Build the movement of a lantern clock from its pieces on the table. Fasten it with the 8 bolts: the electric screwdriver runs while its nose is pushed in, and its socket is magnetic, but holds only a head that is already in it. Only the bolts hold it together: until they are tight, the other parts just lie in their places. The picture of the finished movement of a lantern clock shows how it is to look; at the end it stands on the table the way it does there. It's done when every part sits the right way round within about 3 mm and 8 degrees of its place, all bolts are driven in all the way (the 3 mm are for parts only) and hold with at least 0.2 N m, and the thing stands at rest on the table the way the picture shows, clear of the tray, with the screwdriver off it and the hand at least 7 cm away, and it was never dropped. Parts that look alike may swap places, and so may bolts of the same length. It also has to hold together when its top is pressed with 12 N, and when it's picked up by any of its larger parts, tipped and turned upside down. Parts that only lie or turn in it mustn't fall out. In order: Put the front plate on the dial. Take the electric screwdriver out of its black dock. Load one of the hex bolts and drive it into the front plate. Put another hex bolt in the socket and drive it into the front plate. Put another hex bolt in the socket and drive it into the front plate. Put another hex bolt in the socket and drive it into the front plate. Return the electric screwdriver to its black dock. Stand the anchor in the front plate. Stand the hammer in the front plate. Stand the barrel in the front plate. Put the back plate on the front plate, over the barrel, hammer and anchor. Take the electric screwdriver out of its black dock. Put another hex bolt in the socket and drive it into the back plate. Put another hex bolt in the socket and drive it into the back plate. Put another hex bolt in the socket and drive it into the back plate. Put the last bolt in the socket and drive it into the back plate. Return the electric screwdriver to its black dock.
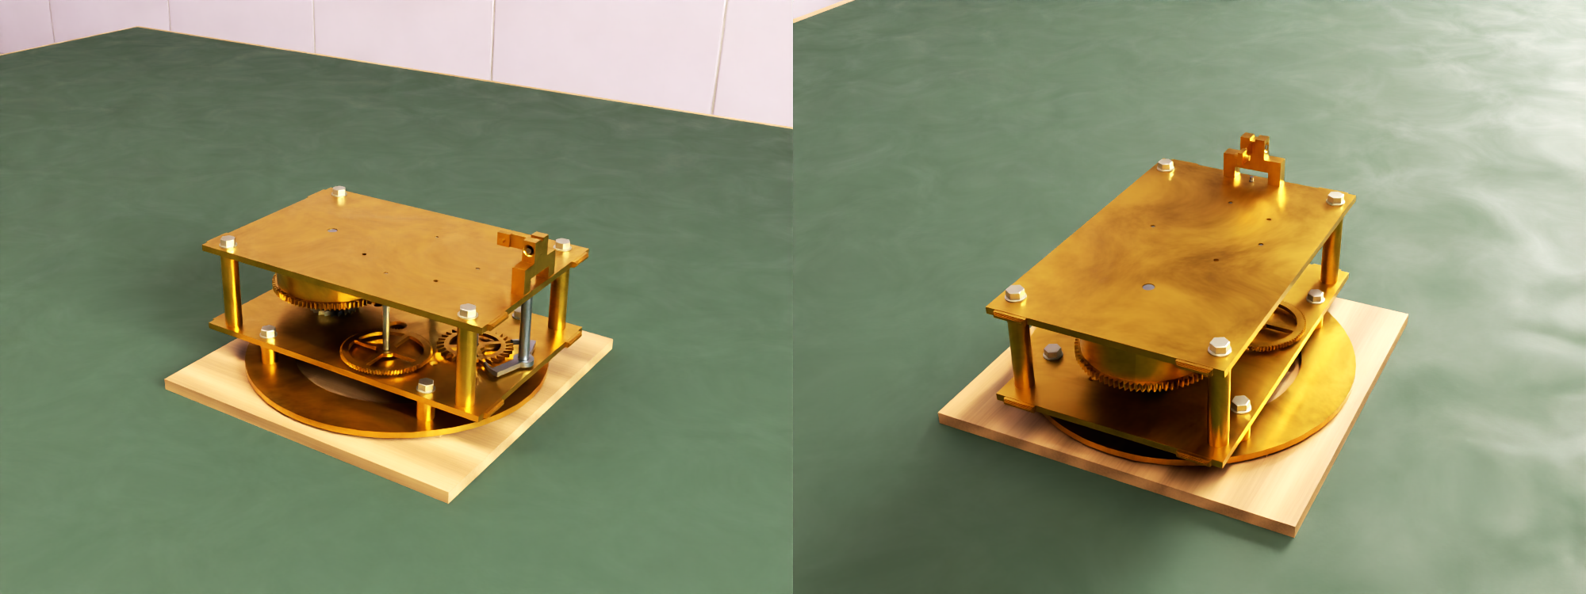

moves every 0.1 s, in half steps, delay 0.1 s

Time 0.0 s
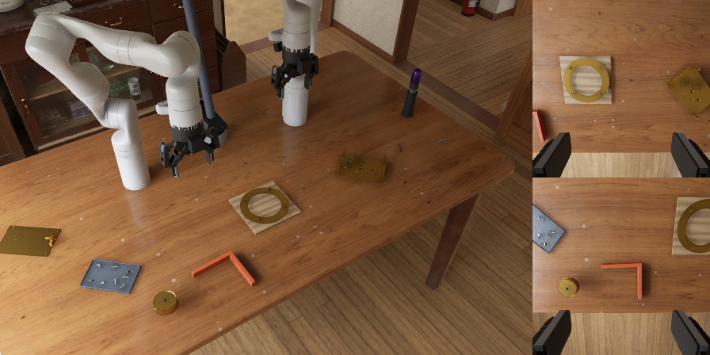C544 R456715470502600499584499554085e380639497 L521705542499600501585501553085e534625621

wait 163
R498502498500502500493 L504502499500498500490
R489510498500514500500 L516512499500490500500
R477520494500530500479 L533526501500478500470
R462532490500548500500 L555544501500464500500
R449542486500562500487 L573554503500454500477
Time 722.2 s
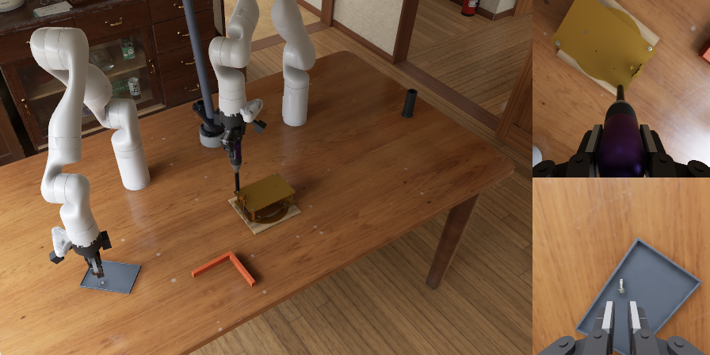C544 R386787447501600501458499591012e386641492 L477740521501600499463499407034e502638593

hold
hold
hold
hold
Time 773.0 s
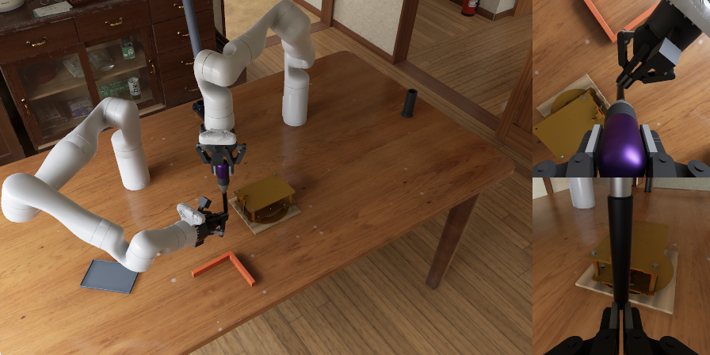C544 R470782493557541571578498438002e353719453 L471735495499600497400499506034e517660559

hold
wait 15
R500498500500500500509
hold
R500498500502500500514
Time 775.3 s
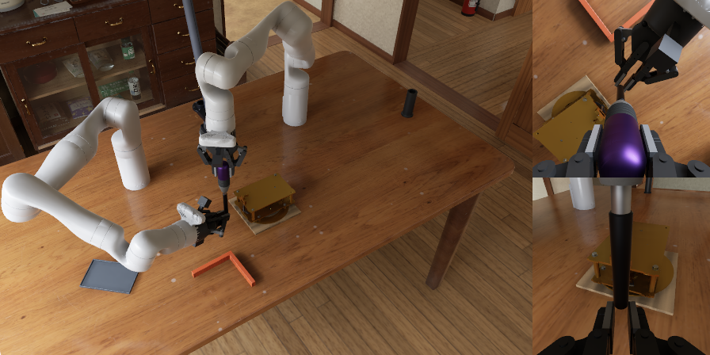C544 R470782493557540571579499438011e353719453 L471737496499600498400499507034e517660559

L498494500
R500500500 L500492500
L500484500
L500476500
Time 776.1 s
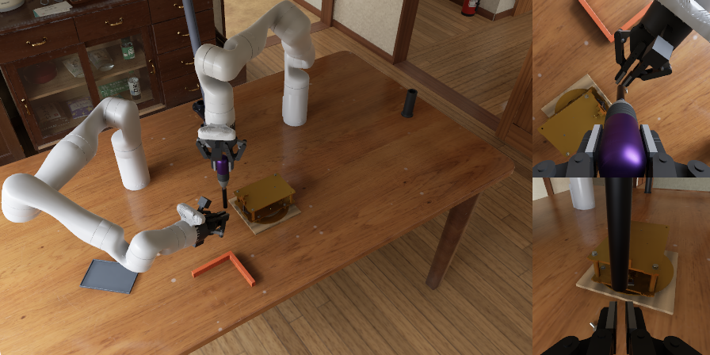C544 R470782493557540571578499438007e353719453 L471730495499600498400499507034e516660559

hold
hold
hold
hold
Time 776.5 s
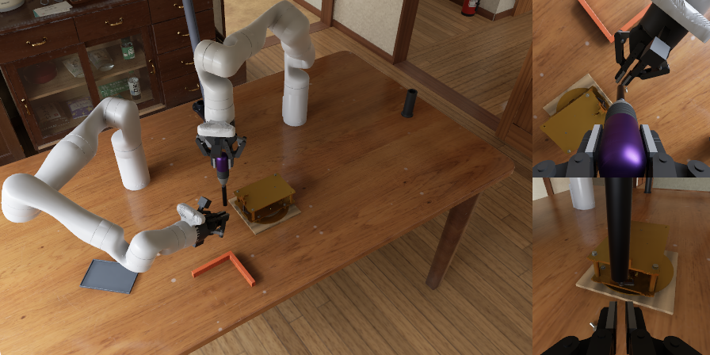C544 R470782493557541571578499438007e353719453 L471729495499600498400499507034e515660559

L500498500
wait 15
R500498500 L502498502
R500484500 L511494508
R500468500498502502510 L525490518
R500464500491506520500 L548490535
R501472504484510537518 L567494550
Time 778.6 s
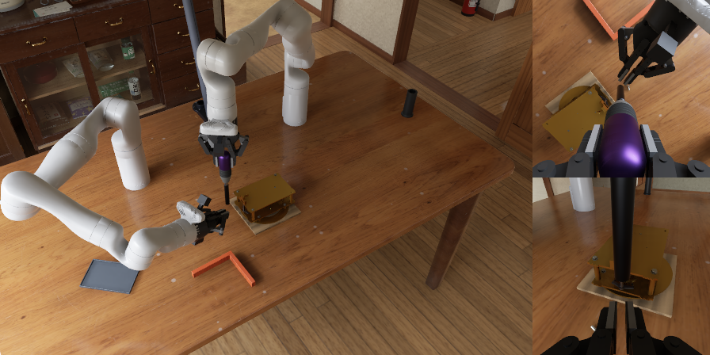C544 R470778492557542570578500437011e353711454 L474728498499600498400499507034e521654564

R503480504479516546500 L578496556
R498490502477520548504 L578496560e573448561
R500492502475522548500 L581498564
R500494502475522546500 L581500564
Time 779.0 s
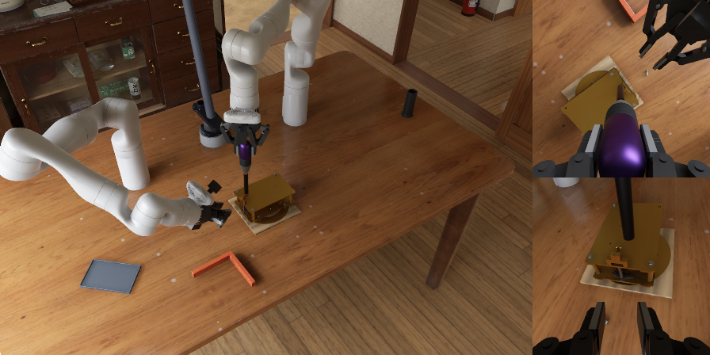C544 R469775493546569556567514427029e367676462 L490728510499600498400499507034e536643578

R500494500474522543500 L579500562
R498494500474524541500 L579498562
R499494504474524539500 L576496561
R498494502473524535500 L572496555
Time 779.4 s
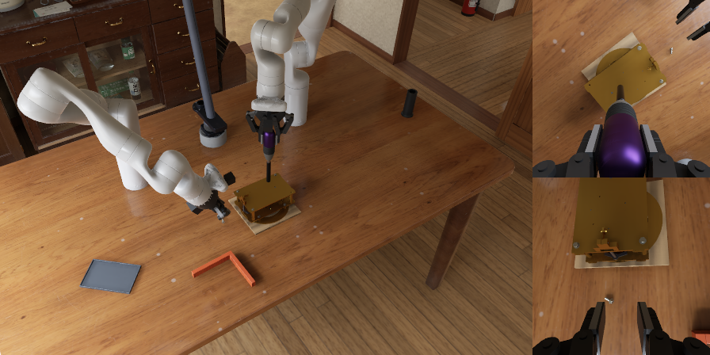C544 R468774492528589535548518414029e386651480 L507728524499600498400499507034e545634594

R498496500474522530500 L558498545
R500494500476520526500 L542498534
R498494502475520524500 L521498517
R498494502475520524500
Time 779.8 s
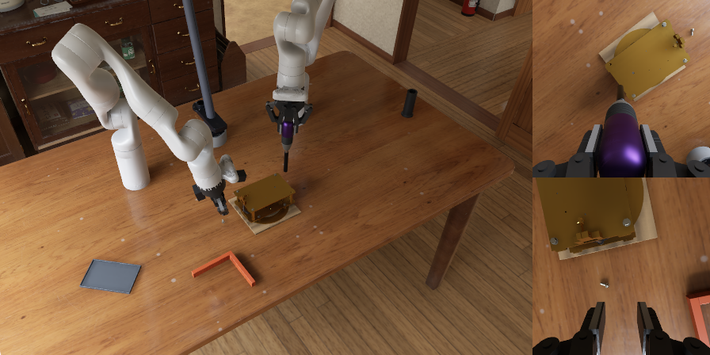C544 R468773492512598515530511405029e402639496 L518728533498600498400499507034e547631604

R498496502477518520500
R500496500480514515500 L498500500
R500498500487508510500
hold
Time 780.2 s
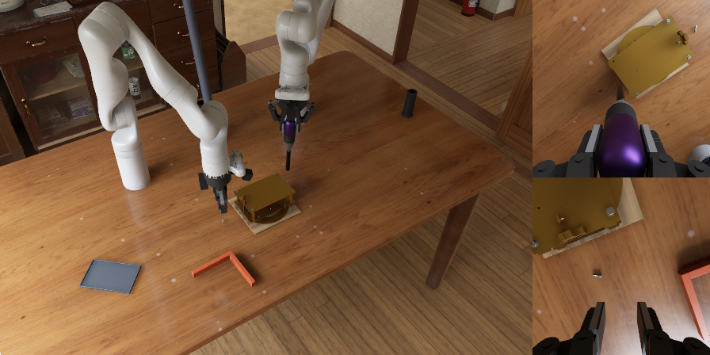C544 R467772492500600500518500402029e411636506 L518728533499600498400499507034e547631603

hold
hold
hold
hold
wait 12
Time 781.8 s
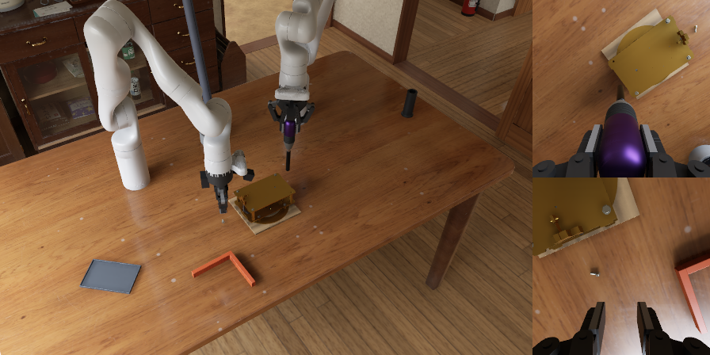C544 R467772492499600499518499402029e412636506 L518728533499600498400499507034e547631603

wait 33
R500500500500500500496
R500502502502508500500
R499504506504522501487
R498508511507538503500
R496512515509552503480
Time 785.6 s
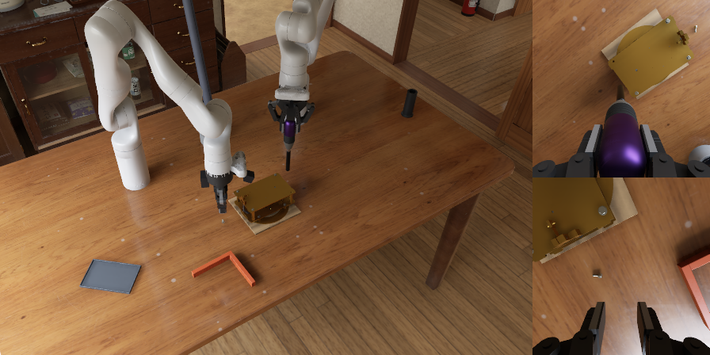C544 R466773494498600502502502400029e413636506 L518728533499600498400499507034e547631603

R497514517511562504500
R497516519511568506500
R497516521511568508500
R496514523511568508500e515508494
